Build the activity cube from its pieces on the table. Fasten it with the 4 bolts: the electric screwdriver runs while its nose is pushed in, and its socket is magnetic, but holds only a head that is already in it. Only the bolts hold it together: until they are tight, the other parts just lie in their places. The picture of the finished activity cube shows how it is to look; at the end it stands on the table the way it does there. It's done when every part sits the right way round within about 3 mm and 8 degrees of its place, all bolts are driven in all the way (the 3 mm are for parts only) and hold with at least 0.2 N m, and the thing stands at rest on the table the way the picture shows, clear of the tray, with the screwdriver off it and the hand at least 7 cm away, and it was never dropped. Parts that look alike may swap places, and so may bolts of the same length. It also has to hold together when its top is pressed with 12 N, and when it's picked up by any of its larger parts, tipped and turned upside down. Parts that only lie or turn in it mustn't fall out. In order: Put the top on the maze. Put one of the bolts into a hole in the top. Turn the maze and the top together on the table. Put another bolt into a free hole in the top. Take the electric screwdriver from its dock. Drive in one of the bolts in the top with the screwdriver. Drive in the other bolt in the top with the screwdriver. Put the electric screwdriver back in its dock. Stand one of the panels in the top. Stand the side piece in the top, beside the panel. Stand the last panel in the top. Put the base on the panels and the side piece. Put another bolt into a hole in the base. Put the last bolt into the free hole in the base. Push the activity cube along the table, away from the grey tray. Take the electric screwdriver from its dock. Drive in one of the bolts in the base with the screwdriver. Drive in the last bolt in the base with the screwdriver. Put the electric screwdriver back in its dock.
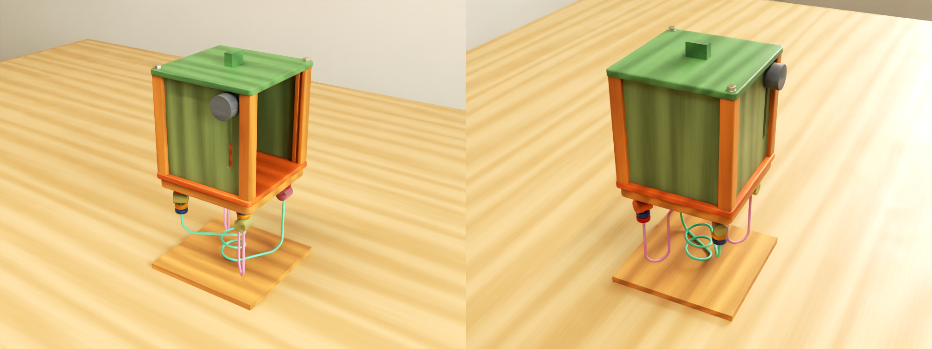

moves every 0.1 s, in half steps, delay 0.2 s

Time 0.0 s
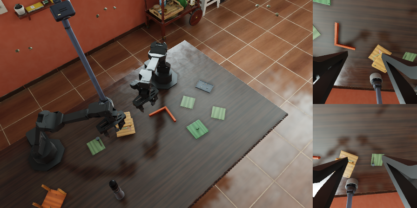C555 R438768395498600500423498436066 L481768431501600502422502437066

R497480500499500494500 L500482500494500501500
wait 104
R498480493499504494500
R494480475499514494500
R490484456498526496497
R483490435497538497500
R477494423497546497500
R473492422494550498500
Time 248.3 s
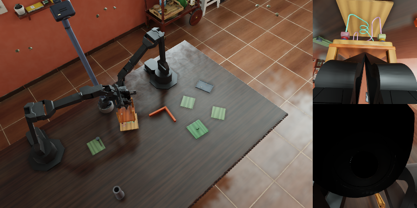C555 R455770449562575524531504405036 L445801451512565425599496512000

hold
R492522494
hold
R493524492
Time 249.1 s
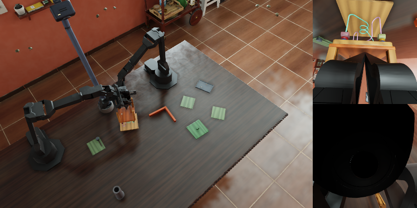C555 R455770449562574524531505405036 L445801451512565425599496512000

hold
hold
hold
hold
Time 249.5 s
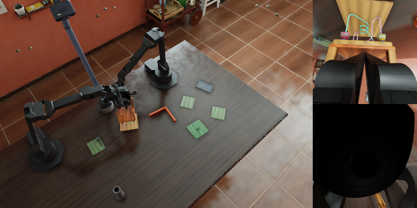C555 R455770449562574524531505405036 L445801451512565425599496512000

hold
hold
hold
hold
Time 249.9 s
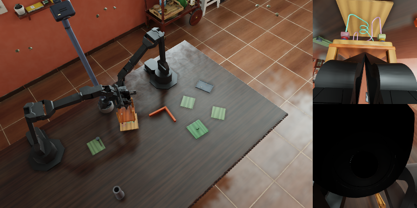C555 R455770449562574524531505405036 L445801451512565425599496512000

hold
hold
hold
hold
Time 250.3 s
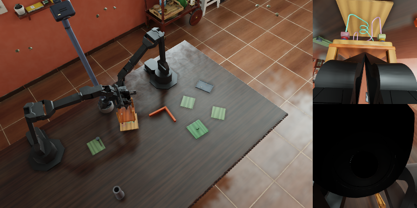C555 R455770449562574524531505405036 L445801451512565425599496512000

hold
hold
hold
hold
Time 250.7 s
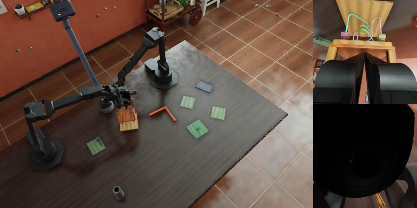C555 R455770449562574524531505405036 L445801451512565425599496512000

hold
hold
hold
hold
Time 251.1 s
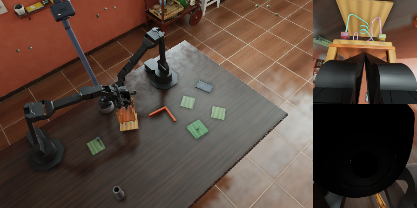C555 R455770449563574524531505405036 L445801451512565425599496512000

hold
hold
hold
hold
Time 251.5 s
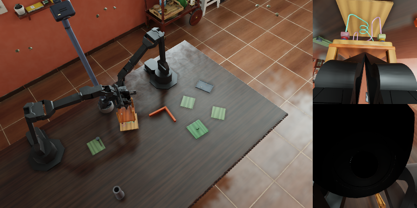C555 R455770449562574524531505405036 L445801451512565425599496512000

hold
hold
hold
hold
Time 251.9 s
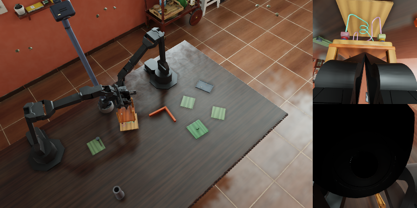C555 R455770449563574524531505405036 L445801451512565425599496512000

hold
hold
hold
hold
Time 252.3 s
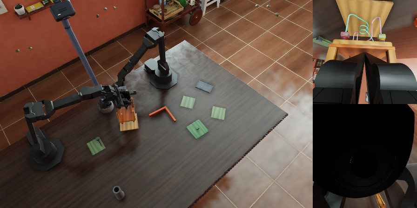C555 R455770449563574524531505405036 L445801451512565425599496512000

hold
hold
hold
hold
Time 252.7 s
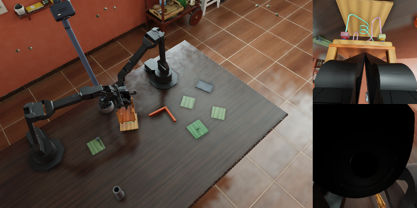C555 R455770449563574524531505405036 L445801451512565425599496512000

hold
hold
hold
hold
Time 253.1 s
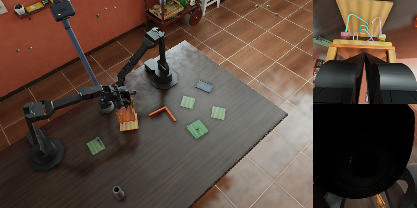C555 R455770448563574524531504405036 L445801451512565425599496512000

hold
hold
hold
hold
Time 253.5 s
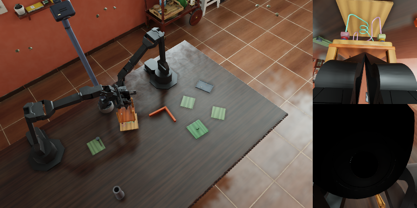C555 R455770448562574524531505405036 L445801451512565425599496512000

hold
R495524493
R501530496
R502532494
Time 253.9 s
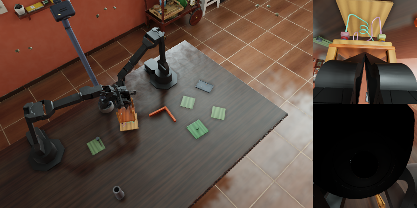C555 R455770448562574524531505405036 L445801451512565425599496512000

R498532493495500509500
R489532491
hold
hold
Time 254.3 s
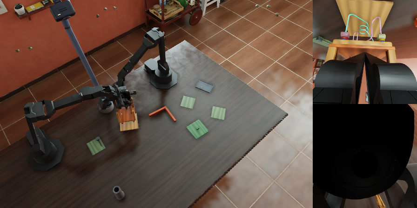C555 R456771449562574524532504405036 L445801451512565425599496512000

hold
hold
hold
hold
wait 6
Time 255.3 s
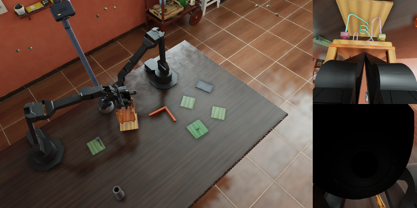C555 R455771448562574524532504405036 L445801451512565425599496513000

hold
hold
hold
hold
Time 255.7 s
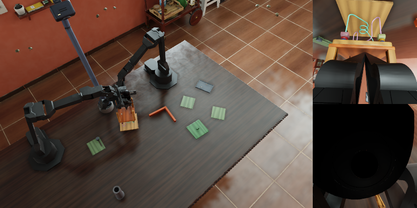C555 R455771448562574524532504405036 L445801451512565425599496513000

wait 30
R495520496497502507500
R502510501498502506500
R503498505500502503500
R504488508500500500500
R502476510501500496500
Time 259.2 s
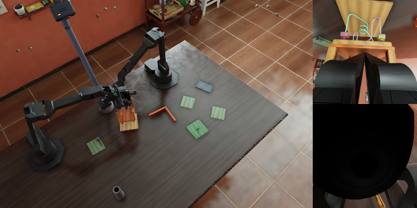C555 R456771448562575524531504405036 L445801451512565425599496513000

R504466511503500493500
R507458511505500491500
R507448511506500489500
R507444511507500488500
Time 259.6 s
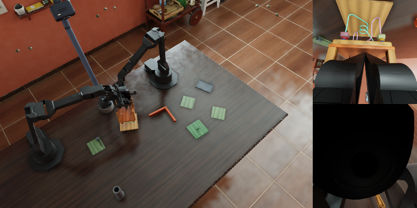C555 R456770449562575523531504405036 L445801451512565425599496513000

R507438511
R505430509
R502420510
R495400509
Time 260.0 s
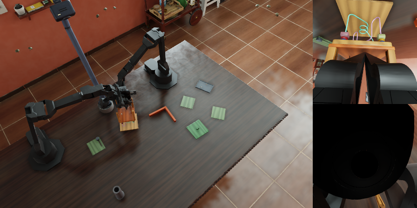C555 R456770449561576523531504405036 L445801451512565425599496513000

R483384505
R460402499
R437422493
R422436489
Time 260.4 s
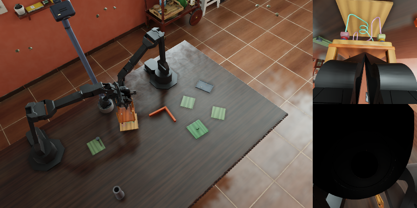C555 R456766449561575523530504405036 L445801451512565425599496513000

R418454488
R429456489
R445456492
R463454496
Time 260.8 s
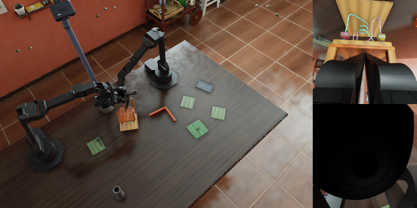C555 R445763447562575523530505405036 L445801451512565425599496513000

hold
hold
R492452501
hold
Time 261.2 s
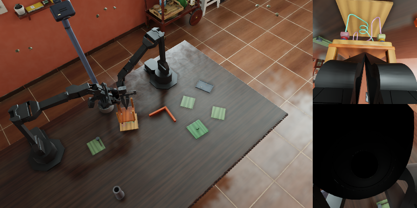C555 R440763446562575523530505405036 L445801451512565425599496513000

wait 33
R494454501
R495460503
R495464503
R495468503
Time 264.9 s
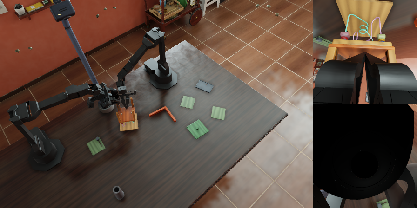C555 R440764446562575523530504405036 L445801451512565425599496513000

R495470503
R495472503
R495468503
R495464503
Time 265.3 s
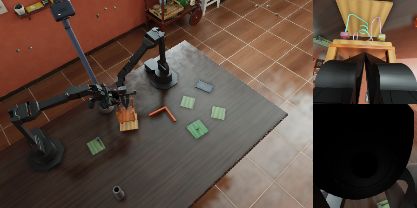C555 R440766446562574523530505405036 L445801451512565425599496513000

hold
hold
hold
hold
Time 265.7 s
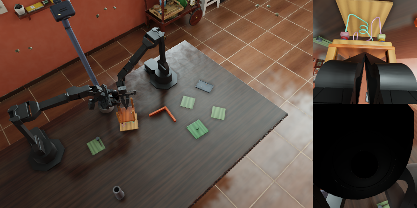C555 R440767446562574523530504405036 L445801451512565425599496513000

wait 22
R495458503
hold
R495460503
R495460503
R496460505
R496462505
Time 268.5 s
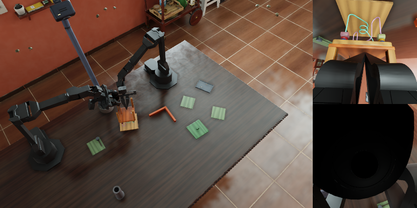C555 R440768446562575523530504405036 L445801451512565425599496513000

R495470503505498491500
R494476501502498494500
R494482498
R494490495500500497500
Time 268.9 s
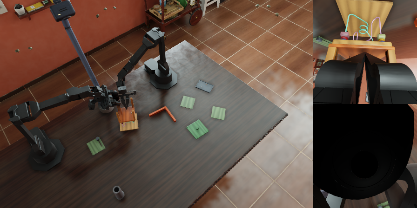C555 R440768446563574524530505405036 L445801451512565425599496513000

R492498494500500500500
R492506494499500502500
R493508492499500502500
R492516491497500503500
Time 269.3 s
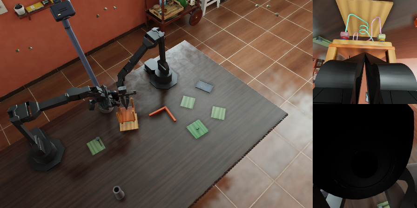C555 R440769446563574524531505405036 L445801451512565425599496513000

R490520490496500505500
R490524490495500506500
hold
R490524490
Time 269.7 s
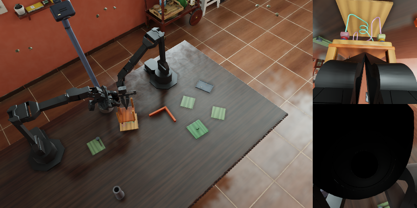C555 R439770446563574524531505405036 L445801451512565425599496513000

hold
R490526490
hold
R489526488
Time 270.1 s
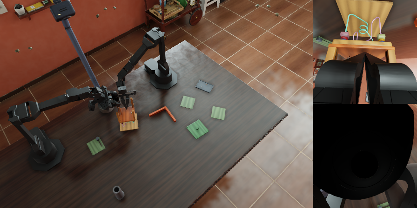C555 R439770446563574524531505405036 L445801451512565425599496513000

hold
hold
R489528488
hold
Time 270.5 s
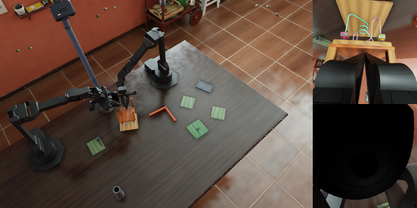C555 R439770446563574524531505405036 L445801451512565425599496513000

R489528488
R489530488
hold
hold
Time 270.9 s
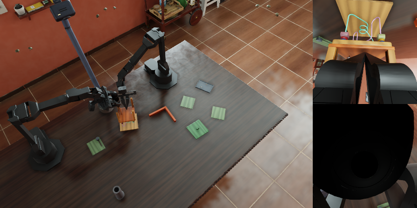C555 R439770446563573524531505405036 L445801451512565425599496513000

R490530490
hold
hold
hold
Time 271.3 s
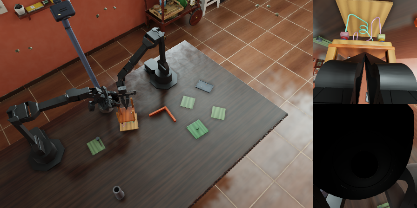C555 R439770446563573524531504405036 L445801451512565425599496513000

hold
hold
hold
hold
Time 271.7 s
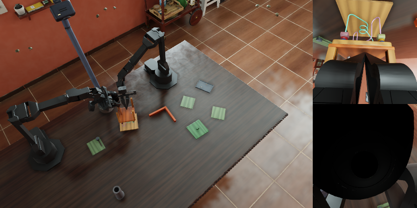C555 R439770446563573524531504405036 L445801451512565425599496513000

hold
R490528490
hold
hold
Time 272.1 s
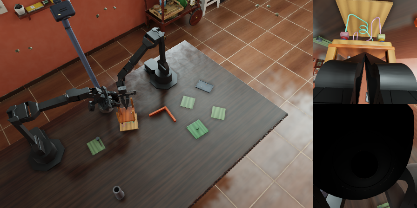C555 R439771446563573524531504405036 L445801451512565425599496513000

hold
hold
hold
hold
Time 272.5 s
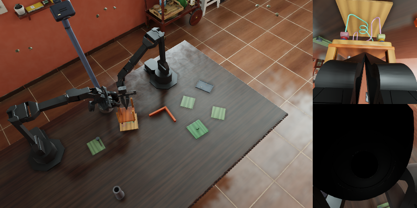C555 R439771446563574524531504405035 L445801451512565425599496513000

hold
hold
hold
hold
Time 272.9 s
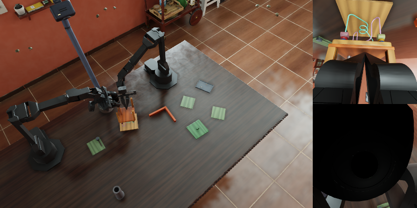C555 R439771446563574524532504405035 L445801451512565425599496513000

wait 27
R493522492497502507500
R500510500498502506500
R505498507500502503500
R508484509500502500500
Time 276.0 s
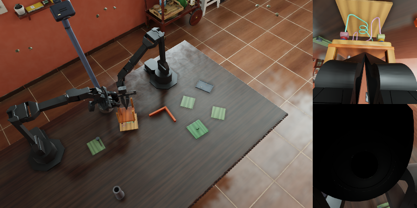C555 R439771446563574524531504405035 L445801451512565425599496513000

R508470512501500496500
R508458512503500493500
R510450510506500489500
R510448510
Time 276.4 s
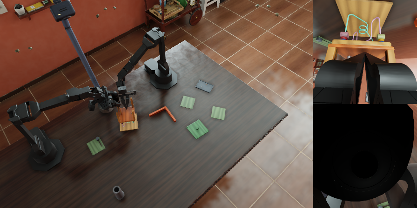C555 R439770446562575523530504405035 L445801451512565425599496513000

R510440510
R507430511
R504420511
R501420508
